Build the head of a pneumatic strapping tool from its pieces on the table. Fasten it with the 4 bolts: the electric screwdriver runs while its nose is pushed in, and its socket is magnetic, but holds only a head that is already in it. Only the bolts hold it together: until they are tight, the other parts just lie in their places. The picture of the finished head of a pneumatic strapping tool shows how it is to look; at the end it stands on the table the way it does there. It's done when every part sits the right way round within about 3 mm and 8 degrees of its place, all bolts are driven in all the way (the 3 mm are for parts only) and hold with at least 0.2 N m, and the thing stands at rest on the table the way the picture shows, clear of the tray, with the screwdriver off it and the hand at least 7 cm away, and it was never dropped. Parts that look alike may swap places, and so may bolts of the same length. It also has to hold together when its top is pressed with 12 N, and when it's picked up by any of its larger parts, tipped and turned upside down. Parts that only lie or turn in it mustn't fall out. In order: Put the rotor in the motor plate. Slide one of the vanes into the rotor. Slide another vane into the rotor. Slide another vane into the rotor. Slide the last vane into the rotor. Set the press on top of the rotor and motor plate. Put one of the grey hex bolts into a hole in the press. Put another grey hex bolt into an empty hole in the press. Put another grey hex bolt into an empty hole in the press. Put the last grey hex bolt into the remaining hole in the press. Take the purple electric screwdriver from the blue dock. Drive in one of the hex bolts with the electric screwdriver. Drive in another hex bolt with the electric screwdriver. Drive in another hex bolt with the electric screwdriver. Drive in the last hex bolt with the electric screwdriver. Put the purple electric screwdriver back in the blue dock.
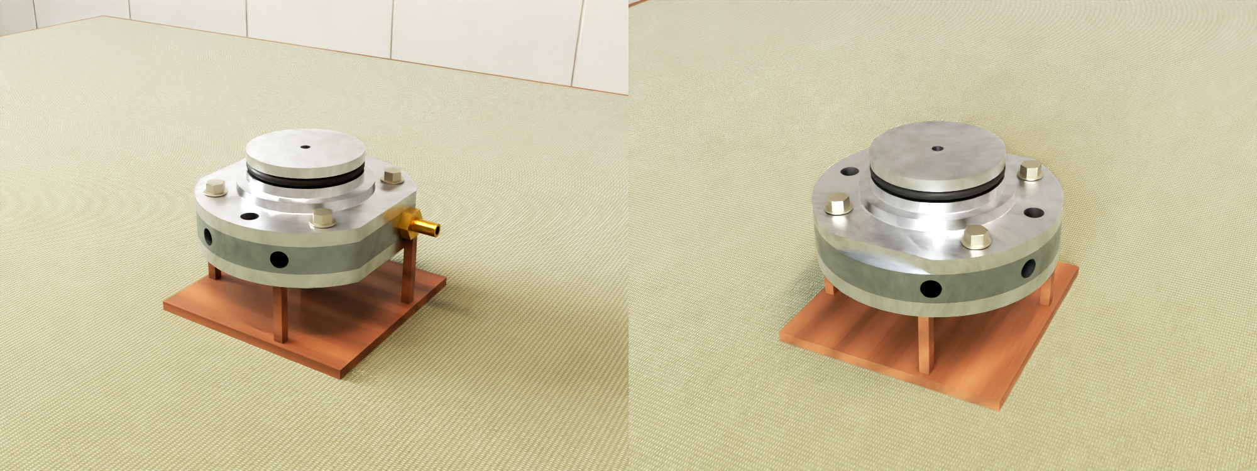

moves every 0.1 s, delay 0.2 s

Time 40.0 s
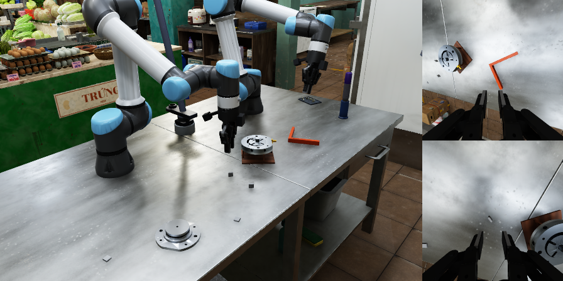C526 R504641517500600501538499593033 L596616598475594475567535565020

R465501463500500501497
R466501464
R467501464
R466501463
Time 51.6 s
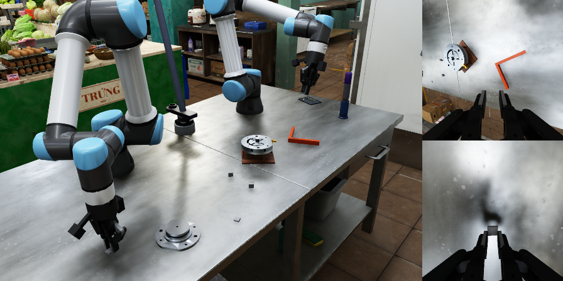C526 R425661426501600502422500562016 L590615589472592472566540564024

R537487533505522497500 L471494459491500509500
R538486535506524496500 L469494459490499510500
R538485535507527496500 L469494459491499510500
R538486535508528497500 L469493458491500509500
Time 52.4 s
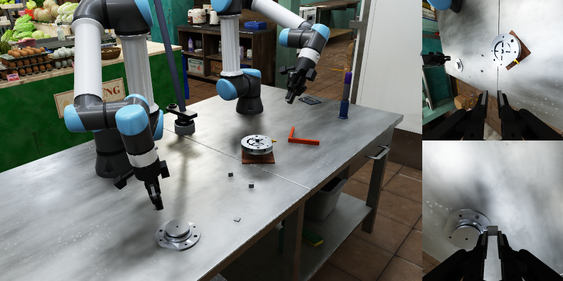C526 R458648458514598515493486599016 L564612552451574453552568552019

R539487534512533499500 L486510485
R539487535513533500500 L492508491
R539487536515533501500 L495506494
R539486535515533501500 L497504496
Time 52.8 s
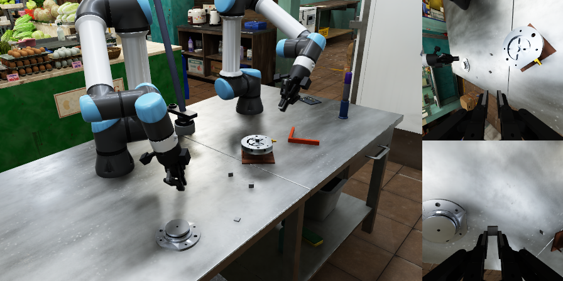C526 R473643472521595522534472590016 L559615546449571452551570550015

R540486536516533501500 L498502498
R540485536517533502500
R539486535518532503500 L500500500499500500500
R538486534518531504500 L500500500
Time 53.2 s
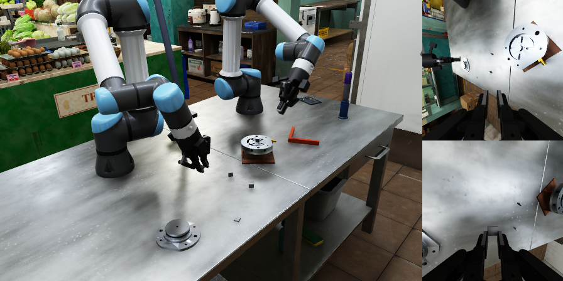C526 R489637488529591530573459555016 L558616545449571451551570550015

R539486534518530504500
R539485535518529505500
R539486535519528505500
R539487535519526505500
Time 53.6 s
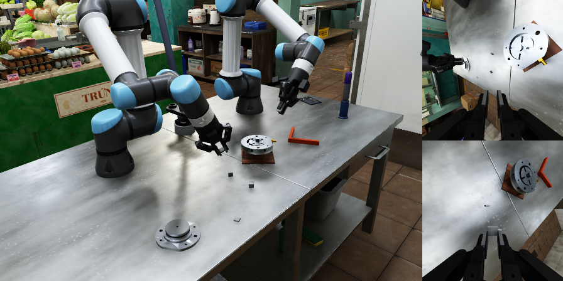C526 R505631503536585537591459506016 L558616545449571451551571550015

R540487535518525505500
R540486535518524506500
R539486535517522506500
R539487535517520505500
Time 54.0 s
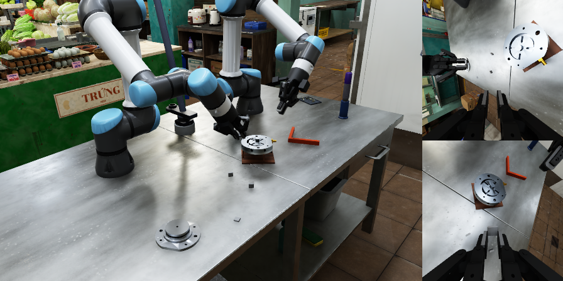C526 R522626519543579544589473462016 L558616545450571451551571550015

R538488534515518504500
R538489534515516505500
R532494528512513504500
R525502521509509502500
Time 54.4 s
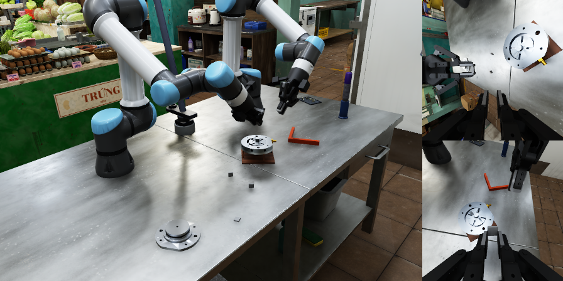C526 R537621534547574548576493436016 L558616545450571451551571550015

R517507515505506501500
R510508509
R506506505
R504505502501500499500
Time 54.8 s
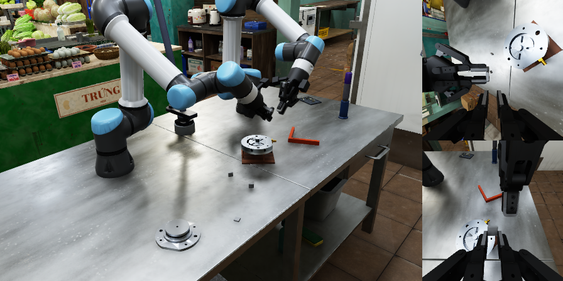C526 R545622542549572549570501429016 L558616545450571451551571550015

hold
hold
hold
hold
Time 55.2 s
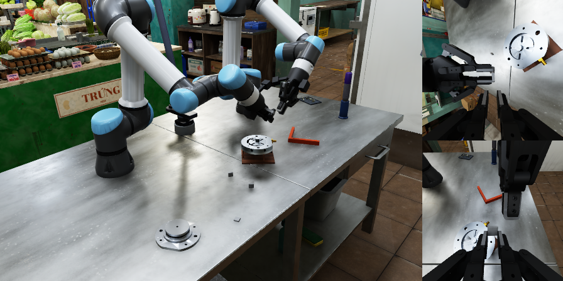C526 R546624542550571550570501429016 L558616545449571451551571549015

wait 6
L496502503501499501500
L490504507501499502500
L487505508501499502500
L487507506502499502500
L490507502
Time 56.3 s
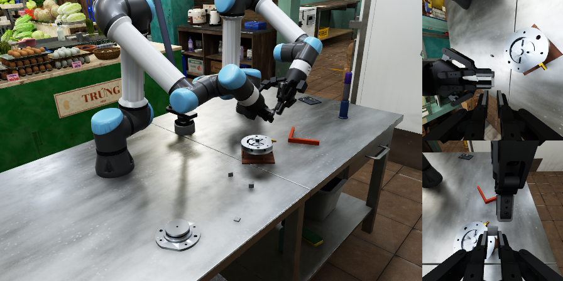C526 R546624542550571550570501429016 L555618547449570451548571551015

L493507499
L496505498
L497503498
L498501499
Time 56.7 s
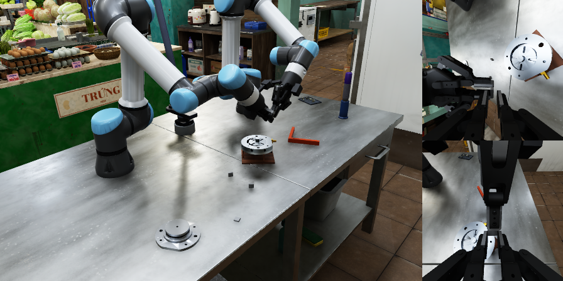C526 R546624542550571550570501429016 L551621547448570451547571552015

hold
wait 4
L500500500500500500485
hold
hold
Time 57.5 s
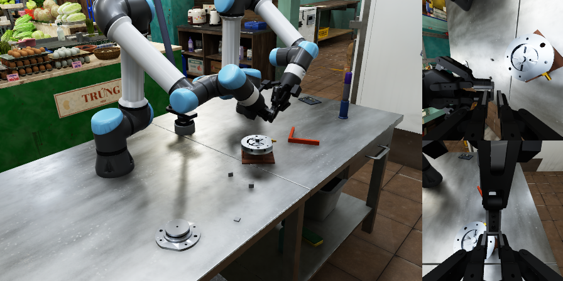C526 R546624542550571550570501429016 L551621547448570451547571552014

hold
R500500500 L500501500500500500500
hold
hold
L500500500
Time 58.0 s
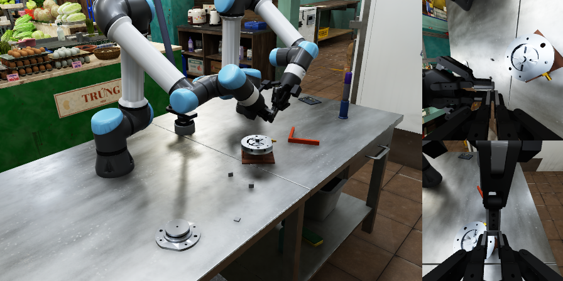C526 R546624542550571550570501428016 L551621547448570451547571552004

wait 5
R500500500500500500515
R500500500500500500511
hold
hold
R499498499 L501498501
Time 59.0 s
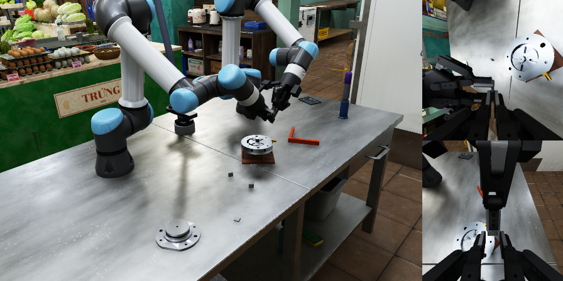C526 R546624542550571549570501428028 L551621547448570451547571552004

R494492494 L503494504501499500500
R489488488 L504493507504497500500
R484487480498500502500 L501496507511491501500
R481491473497500504500 L495503506518484501500
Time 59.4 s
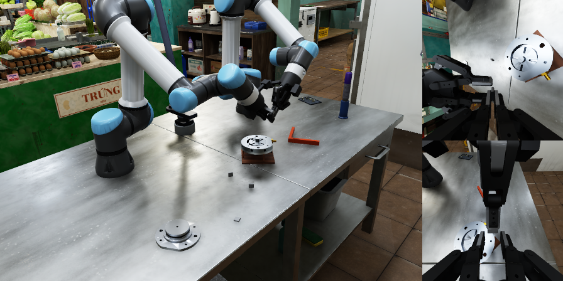C526 R544621540550571549570500428028 L552619548449571452546570555004

R481499464495499506500 L489508504523478500500
R482508457494499507500 L486512503524475499500
R481513454492500509500 L485514503524473498500
R481515454491500510500 L485514503523471497500
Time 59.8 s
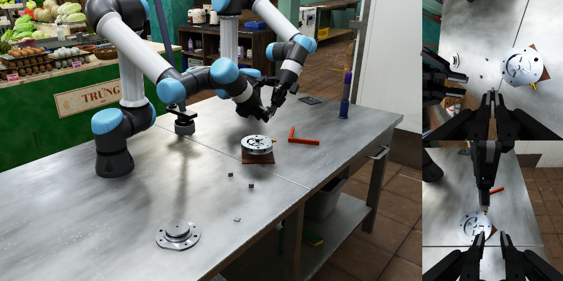C526 R536620525545577545570501429028 L548622550460584463524549584004

R483516456491500510500 L485514502522471496500
R483518456490500511500 L485514501520470495500
R482517454490500511500 L485513501519469493500
R482516454490500511500 L485513501517469492500
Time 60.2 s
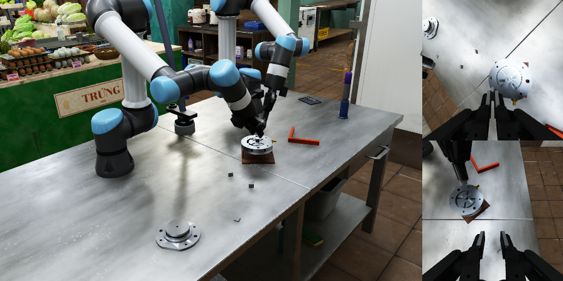C526 R529626508535586536570501429028 L542628551475594477490521597004

R482516453489500511500 L486516502515469491500
R483514455489500511503 L488517502512472491500
R483515454490500511503 L491516501508479493500
R483516453490500511495 L494515501506486495500
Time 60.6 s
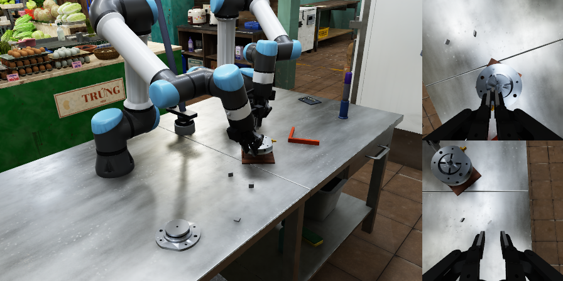C526 R522633488522595522570501429028 L536634552493600494448502585004

R483516455490500510500 L497511500
R483518456491500509500 L498509500
R484521460492500508500 L499507500
R487524466493500507500 L500505500
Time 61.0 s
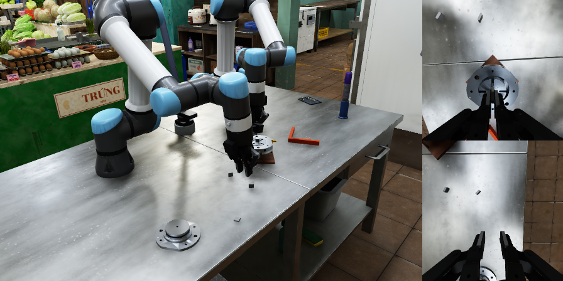C526 R515639468508599509570501429027 L534640552500600501434499575004

R492523479495500504500
R496521491497500502500
R499517496
R500512498
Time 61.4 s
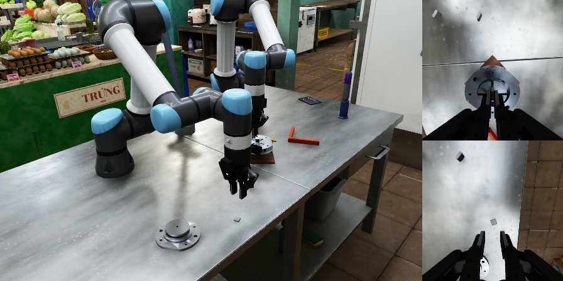C526 R511648456500600502570501429027 L534642552499600500434499575004

R500507499
R500505500
hold
hold
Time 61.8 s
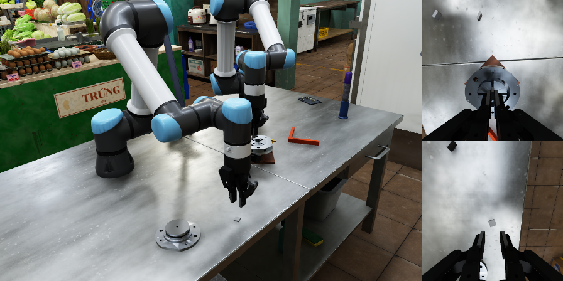C526 R510653455500600501570501429027 L534642552499600500434499575004

hold
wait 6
L499502500
L497509498499500499500
L495515496499500498500
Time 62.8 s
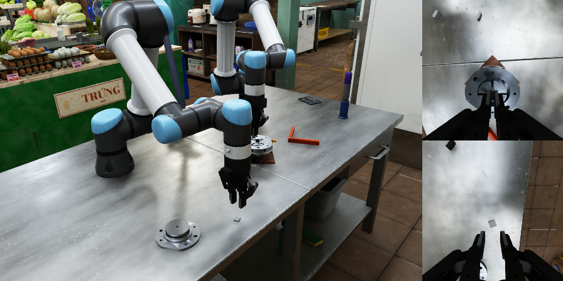C526 R510653455500600501570501429027 L534642552499600500434499575004

L495514496499500498500
hold
L500501499499500500500
hold
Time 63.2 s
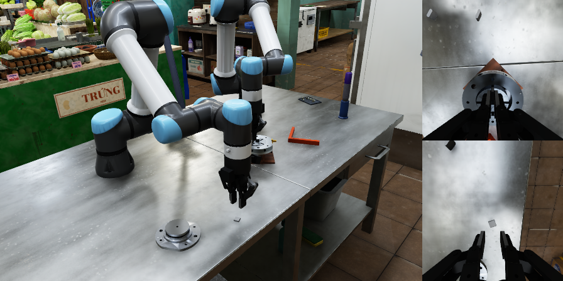C526 R510653455500600501570501429027 L532647550502600499434502575004

hold
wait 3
L500501500
L500504500501500501500
L500506500
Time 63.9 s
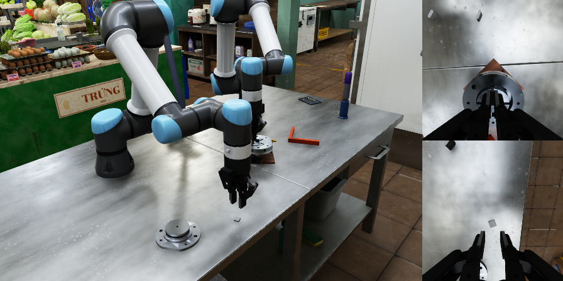C526 R510653455500600501570501429027 L532647550502600499434502575004

hold
hold
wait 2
L500502500501500500500
L500502500503500502500
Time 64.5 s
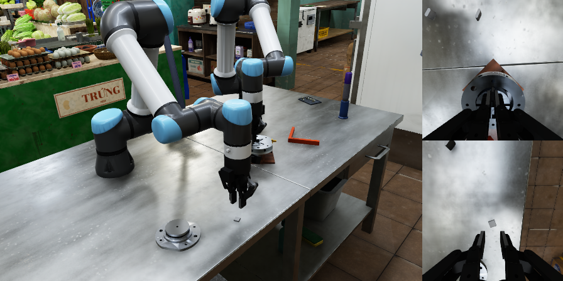C526 R510653455500600501570501429027 L532648550501600500434501575004

L501503499504500503500
L501503499503500503500
hold
hold
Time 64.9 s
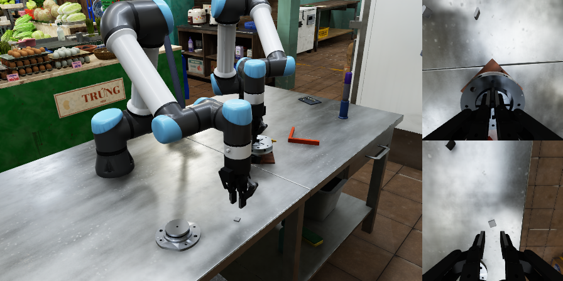C526 R510653455500600501570501429027 L533649550497600504434495575004

hold
L501500499
hold
L500499500498500498500
L499499502496500496500
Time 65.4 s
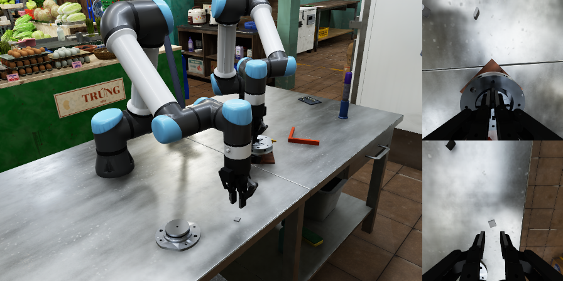C526 R510653455500600501570501429027 L533649550497600504434495575004

L499500502496500497500
hold
L500500500
hold
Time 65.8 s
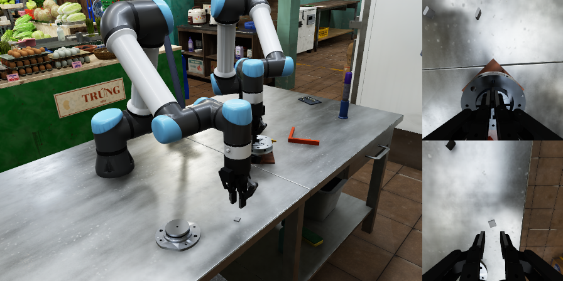C526 R510653455500600501570501429027 L532649550501600500434501575004

hold
L499502500
L499505500499500499500
L499506501
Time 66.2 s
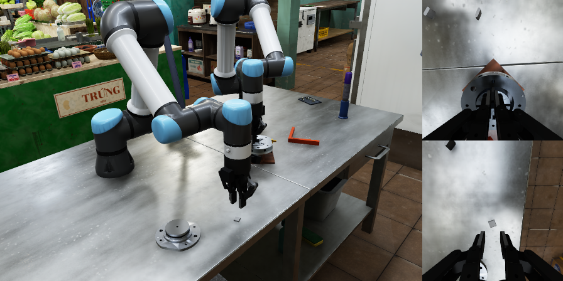C526 R510653455500600501570501429027 L532649550501600500434500575004

hold
hold
hold
hold
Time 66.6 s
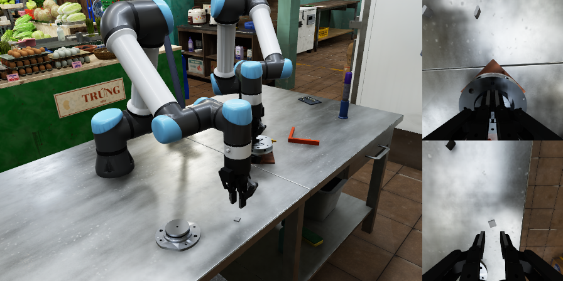C526 R510653455500600501570501429027 L532650550502600499434502575004

L500500500500500500514
L500500500500500500507
hold
hold
hold
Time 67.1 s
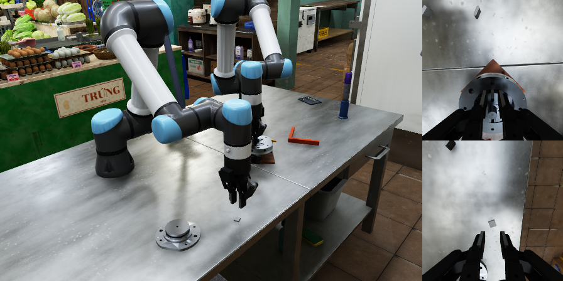C526 R510653455500600501570501429027 L532650550502600499434502575013

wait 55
R499502500500505500500 L500496499
R498504500500513500500 L500489499
R497507500500523500500 L500485500
R497508501500531500500 L500485500
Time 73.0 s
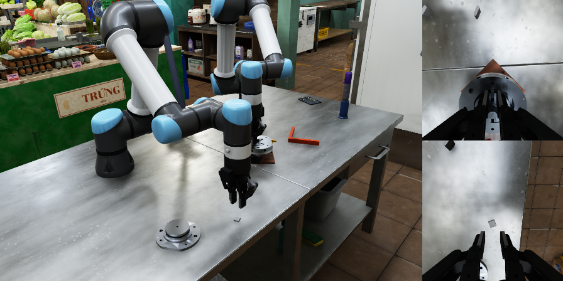C526 R510654455500600501566501425027 L532649550502600499434502575013

R497509502500536500500 L500487500
R497508502500538500500 L500490501
R497509501500537500500 L500494501
R497509501500539501500 L500496500
